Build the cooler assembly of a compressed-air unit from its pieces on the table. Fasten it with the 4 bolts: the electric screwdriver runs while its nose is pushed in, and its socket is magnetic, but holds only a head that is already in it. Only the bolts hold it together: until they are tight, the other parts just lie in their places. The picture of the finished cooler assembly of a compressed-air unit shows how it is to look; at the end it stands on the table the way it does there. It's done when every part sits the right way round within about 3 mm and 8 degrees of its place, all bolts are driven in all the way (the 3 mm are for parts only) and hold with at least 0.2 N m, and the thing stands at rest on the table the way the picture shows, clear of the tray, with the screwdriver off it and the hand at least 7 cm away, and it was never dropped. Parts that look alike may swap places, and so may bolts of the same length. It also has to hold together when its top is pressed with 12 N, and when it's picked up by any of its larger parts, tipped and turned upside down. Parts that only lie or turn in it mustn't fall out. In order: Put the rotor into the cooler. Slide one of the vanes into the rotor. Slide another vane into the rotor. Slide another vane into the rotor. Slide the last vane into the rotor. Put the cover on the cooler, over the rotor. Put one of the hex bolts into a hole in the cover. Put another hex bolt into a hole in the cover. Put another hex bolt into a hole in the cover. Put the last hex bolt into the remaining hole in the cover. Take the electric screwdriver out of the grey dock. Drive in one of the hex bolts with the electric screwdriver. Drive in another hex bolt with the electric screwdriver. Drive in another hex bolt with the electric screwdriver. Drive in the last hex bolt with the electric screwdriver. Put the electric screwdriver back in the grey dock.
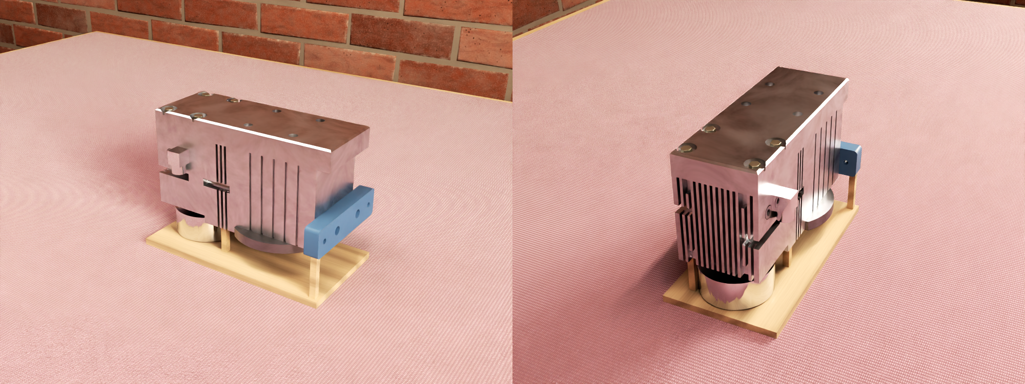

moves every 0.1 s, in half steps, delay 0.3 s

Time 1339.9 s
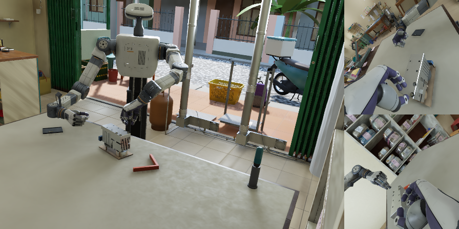C520 R398650636596508527527500404007t518531607i518562608m506543574r490540566l478539559e358641726 L456646615498600498600502502015t515468624i523438625m506438625r490460566l478461560e517587684

hold
hold
hold
hold
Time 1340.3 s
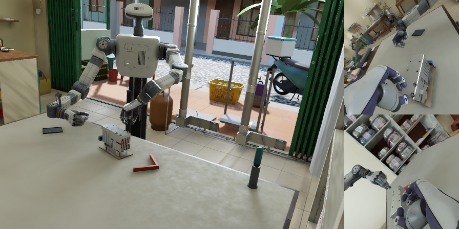C520 R397650636596508527527500404007t518531607i518562608m506543574r490540566l478539559e358641726 L455645615498600499600502502015t515468624i523438625m506438625r490460566l478461560e516587684

hold
hold
hold
hold
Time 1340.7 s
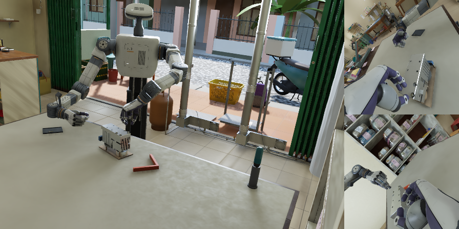C520 R397650636596508527527500404007t518531607i518562608m506543574r490540566l478539559e358641726 L455646615498600499600502502015t515468624i523438625m506438625r490460566l478461560e516587684

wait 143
B501502498
B505509490
B512521478
B519533466
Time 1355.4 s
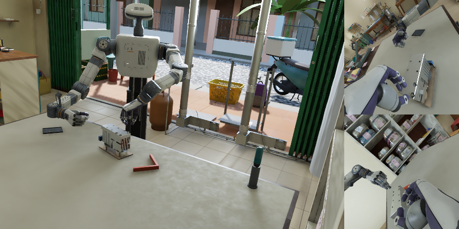C520 R397650636596508527527500404007t518531607i518562608m506543574r490540566l478539559e358641726 L455645615498600499600502502015t515468624i523438625m506438625r490460566l478461560e516587684

B524543456
B526551449
B525556444
B524558443
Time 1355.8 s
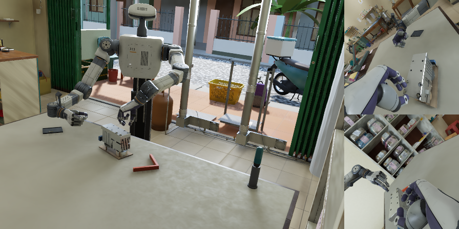C520 R396650634598508520520500402007t518531607i518562608m506543574r490540566l478539559e363641727 L452645609498600499600502494015t515468624i523438625m506438625r490460566l478461560e518587676

B521555446
B516550452
R500502500500500500500 B511541461
B507530472
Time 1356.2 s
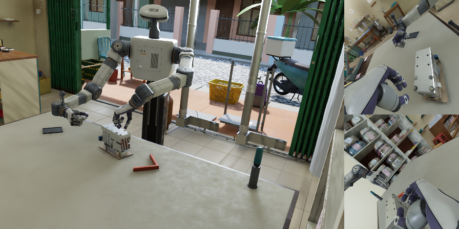C520 R397650633600508504504500400007t518531607i518562608m506543574r490540566l478539559e378641729 L448645599498600499598502478015t515468624i523438625m506438625r490460566l478461560e523587654

B503516485
hold
R494500502
hold
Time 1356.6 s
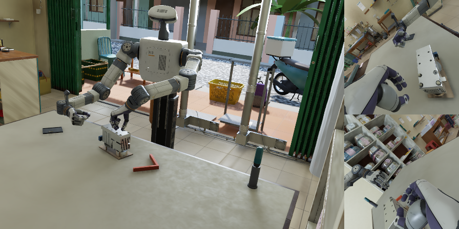C520 R399650634599509493493500400007t518531607i518562608m506543574r490540566l478539559e391641732 L446646594497600500595502468015t515468624i523438625m506438625r490460566l478461560e526587640

hold
hold
hold
hold
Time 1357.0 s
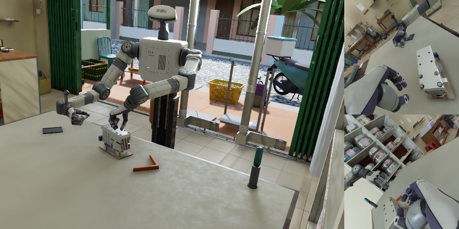C520 R397650634599508493493500400007t518531607i518562608m506543574r490540566l478539559e391641732 L445646595498600499595502468015t515468624i523438625m506438625r490460566l478461560e526587639

hold
hold
hold
hold
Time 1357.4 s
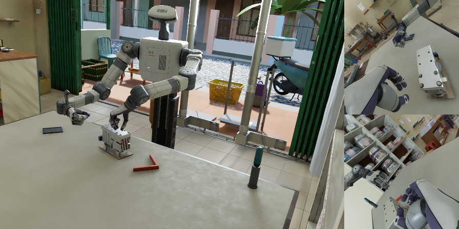C520 R398650634599508493493500400007t518531607i518562608m506543574r490540566l478539559e391641732 L445646594498600499595502468015t515468624i523438625m506438625r490460566l478461560e526587639

hold
hold
hold
hold
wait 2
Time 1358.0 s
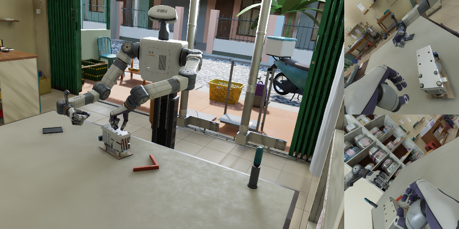C520 R398650634599508493493500400007t518531607i518562608m506543574r490540566l478539559e391641732 L445646594498600499595502468015t515468624i523438625m506438625r490460566l478461560e526587639

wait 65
Rt500498503i499504505
Rt500487513i497516514
Rt500473517i497532516
Rt499464512i499535509
Rt499473504i501521501
Rt498485499i501510498
Rt498493499
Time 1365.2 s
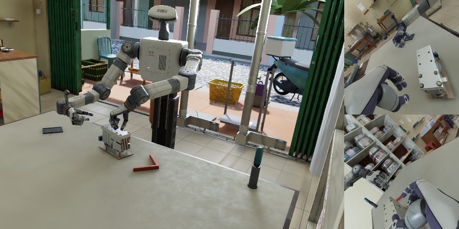C520 R398650634599508493493500400050t517505624i514595626m506543574r490540566l478539559e391641732 L445646594498600499595502468015t515468624i523438625m506438625r490460566l478461560e526587639

Rt499496499
hold
hold
hold
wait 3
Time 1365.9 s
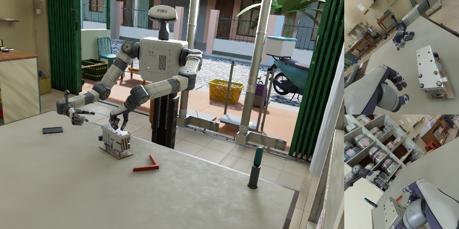C520 R398650634599508493493500400070t515488623i515602625m506543574r490540566l478539559e391641732 L445646594498600499595502468015t515468624i523438625m506438625r490460566l478461560e526587639

hold
hold
hold
hold
hold
Ri500504499
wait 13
Rt500510501i500496501 L499500502
R497500503502504501500 L495496510499504502500
R492498507507508502500t500509501i500491501 L488490522497508505500
R485498511512512505500t500507501i500492501 L479484542496512507500
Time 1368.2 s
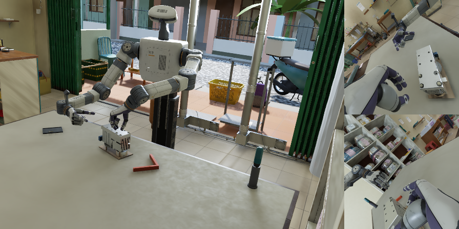C520 R398650634599508493493500400072t515488623i515606624m506543574r490540566l478539559e391641732 L445646594498600499595502468015t515468624i523438625m506438625r490460566l478461560e526587639

R476496511517518507500t500507500i500494500 L469478562495518510500
R473498515523524508500i500494500 L461468577491522513500
R470496518526526509500t500504500i500495500 L457462586490526516500
R470496518526528509500t500505500i500494500 L455462593491528517500e516494497
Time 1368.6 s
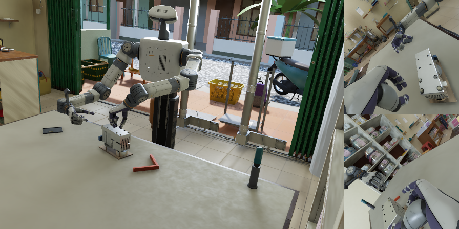C520 R396650635599510488488505401055t515499624i515596625m506543574r490540566l478539559e391642736 L443644599494600498593504463015t515468624i523438625m506438625r490460566l478461560e529587639

R470494518526528509500t500505500i500494500 L456466595493528517500
R470496518526528509500t500504500i500495500 L453464594493528517500
R469496516526528509500t500504500i500494500 L455464591493526517500
R469496516526528509500t500504500i500495500 L460466581492524515500
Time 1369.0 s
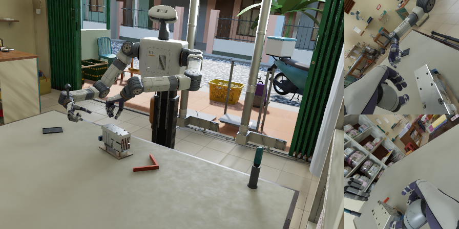C520 R390650637594520474470520407045t515506624i515589625m506543574r490540566l478539559e387642748 L434637616483598493584510447015t515468624i523438625m506438625r490460566l478461560e533587638

R470496518526528511500t500504500i500495500 L467472569493522512500e485496500
R470494518526528511500t500503500i500495500 L475480549497516509500
R472494517526526509500t500503500i500495500 L485488532498510507500
R471494515526526509500t500503500i500495500 L494496514
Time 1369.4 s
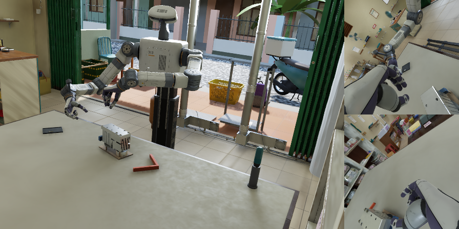C520 R382649641584534459448535422035t515512624i515581625m506543574r490540566l478539559e379637759 L423629636470595491570516430015t515468624i523438625m506438625r490460566l478461560e531587638

R473496515528528508500t500504500i500495500
R474496512528528508500t500504500i500495500 L499500498
R472496513526528511500t500504500i500495500
R472494513526528511500t500504500i500495500
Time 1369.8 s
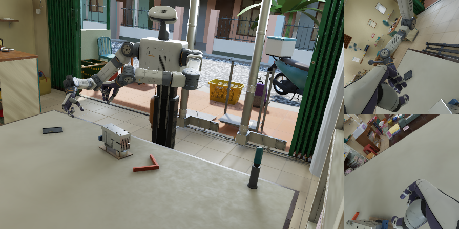C520 R376649644573548451432544441028t515516624i515575625m506543574r490540566l478539559e375633762 L420626642465593492564517425015t515468624i523438625m506438625r490460566l478461560e530587638

R471494513526528509500t500504500i500495500 L500500500
R470494511526528509500t500504500i500495500
R472496513528526510500t500504500i500495500
R472494513528526510500t500504500i500495500
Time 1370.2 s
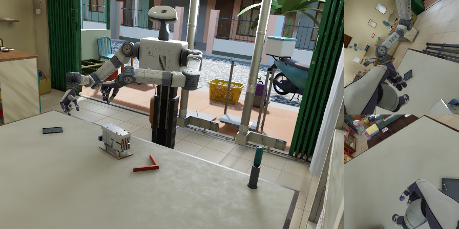C520 R371649647560561448420547462022t515520624i516570625m506543574r490540566l478539559e372631761 L420626642465593492564517425015t515468624i523438625m506438625r490460566l478461560e530587638

R472494513528528510500t500505500i500495500
R472496513526528509500t500505500i500495500
R474496510526526509500t499505500i500495500
R474498510528528508500t499505500i500495500
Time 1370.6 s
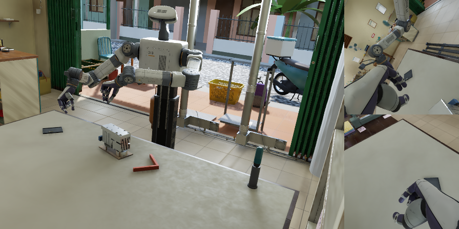C520 R364648649546574450412546488014t515525624i516564626m506543574r490540566l478539559e369628756 L420626642465593492564517425015t515468624i523438625m506438625r490460566l478461560e530587638

R474498510528528510500t500505500i501494500
R472498511528528510500t500505500i501494500
R472496511526526511500t500505500i501494500
R472496511526526509500t500505500
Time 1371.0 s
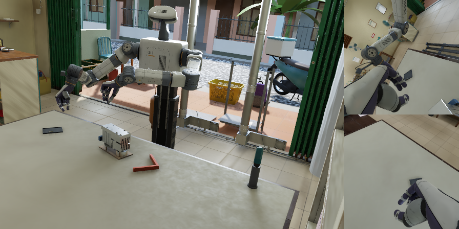C520 R357647653529586459410539518004t515531624i516557626m506543574r490540566l478539559e368624745 L420626642465593492564517425015t515468624i523438625m506438625r490460566l478461560e530587638

R474496510526528509500t500505500e497474457
R473496508526528509500t500505500e474442464
R471498509528526510500e455410470
R468500512528526510500t500505498i500497499m500500499e455400470
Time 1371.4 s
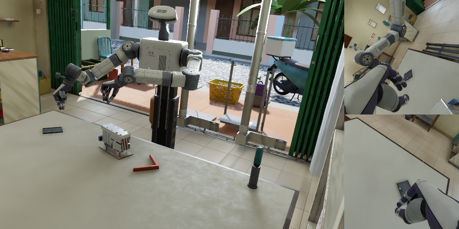C520 R351647655518594470412529538000t515537625i517550625m506543574r490540566l478539559e368622738 L420626642465593492564517425015t515468624i523438625m506438625r490460566l478461560e530587638

R468504512526526509500t501507497i501494498m500500498r500500498l500501499e470412465
R468516512521524508500t501509497i501492497m500500497r500500497l501501498e489442466
R469532514519520507500t501510497i501491497m500500497r500500497l501501497
R469552514514514504500t501507498i501495498m500500497r500500497e509502483
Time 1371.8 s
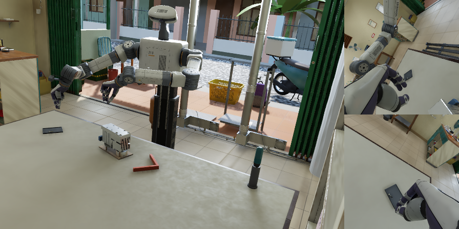C520 R344647658505599488422511561000t515539625i517550625m506544574r490540566l478539559e360602729 L420626642465593492564517426015t515468624i523438625m506438625r490460566l478461560e530587638

R467572514507508502500t501506498i501497499m500500497r500501498l500500498
R469586514t502513496i502489496m500500497r500501498l500500498
R471596513m500500497r500500497l500500498
R472592513m500500497r500500497l500500498
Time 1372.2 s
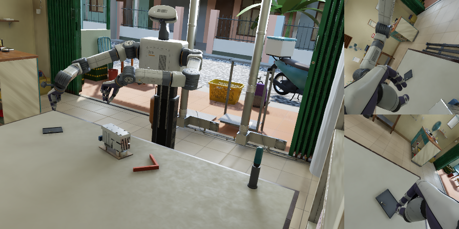C520 R338653661500600499430501571000t514539625i517549625m506544571r490540562l479540556e361600725 L420626642465593492564517425015t515468624i523438625m506438625r490460566l478461560e530587638

R478580511t501507498i500495498m500500497l500501498
R483558507t501505498i500497499m500501500r499501500l500501500
R489536505t501504499i500499500m500500503r500500502l500500502
R495514504i500498500m500500505r500500504l500499503
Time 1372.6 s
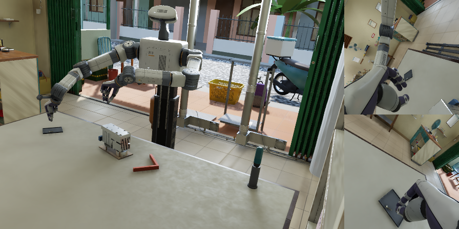C520 R332672664500600500431500572000t514539625i517549625m506544567r490541559l479540554e364606725 L420626642465593492564517425015t515468624i523438625m506438625r490460566l478461560e530587638

Rt502511497i502491497m500500502r500500502l500499501
Rt502513495i502488495m500500498r500501498l500501498
R500500500l500501498
Rt501503499i500498499m500500497l500501498
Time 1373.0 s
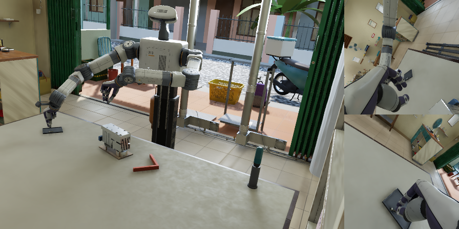C520 R329680665500600500430500572000t514539625i517550625m506544569r490541561l479540555e366609724 L420626642465593492564517425015t515468624i523438625m506438625r490460566l478461560e530587638

Rt502507498i501497499m500500501r500500501l500500501
R500500500502500499500t502513496i502489496m500500499r500500499l501500500
Rm500501498r500501498l500500499
Rm500500497l500501498
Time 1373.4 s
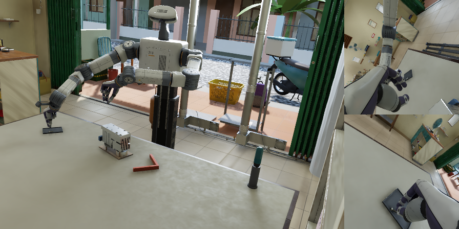C520 R329680665500600500430500572000t514539624i517550625m506544566r490542559l478541553e365609724 L420626642465593492564517426015t515468624i523438625m506438625r490460566l478461560e530587638

Rt502508497i501493497m500501498
Rt502507498i501495498m500500501r500499500l501500500
Rt502504499i500498499m500500503r500499502l501499502
Rt502506498i500498499m500499505r500499504l500498503
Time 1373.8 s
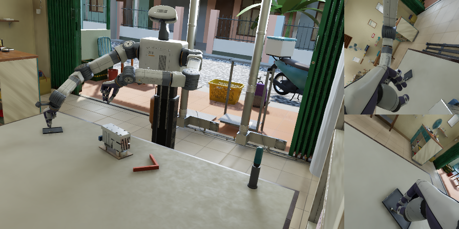C520 R329680665500600500430500572000t514540624i517549625m506544565r490543558l478541552e366609724 L420626642465593492564517425015t515468624i523438625m506438625r490460566l478461560e530587638

Rt502506499m500499504r500499504l500499504
Rm500499504l500499503
Rm500500502r500499502
Rt501503499i499502501m500500502r500500502l500500501
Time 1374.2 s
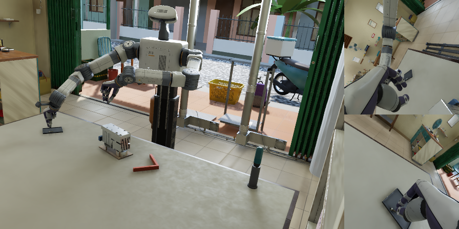C520 R329680665500600500430500572000t514538625i517548625m506544567r490542560l479540554e366609724 L420626642465593492564517425015t515468624i523438625m506438625r490460566l478461560e530587638

Rm500500502r500500502l500500502
Ri500502501m500500503r500500502
Rt502511496i502492497m500500501r500500501l500500501
Rt502514495i502488495m500500497r500500497l500500497
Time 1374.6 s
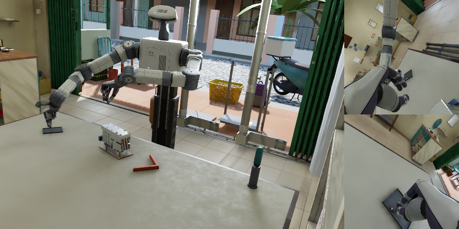C520 R329680665500600500430500572000t514538625i517549625m506543571r490541563l479540557e366609724 L420626642465593492564517425015t515468624i523438625m506438625r490460566l478461560e530587638

Rl501500497
Rm500500497
Rm500500497r499500497l501501498
Rt503512496m500500497l500500498
Rm500500497r500500497l500500498
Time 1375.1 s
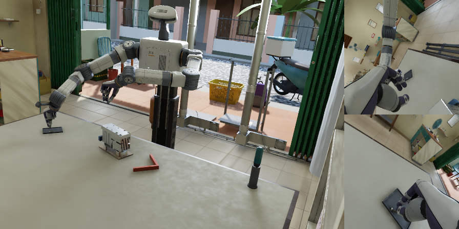C520 R329680665500600500430500572000t513541624i517550625m506543570r491541562l479539556e366609724 L420626642465593492564517425015t515468624i523438625m506438625r490460566l478461560e530587638

Rm500500497r500501497l500500498
Rm500500497l500501498
Rr500501498
Rm500501498r500501499l500501499
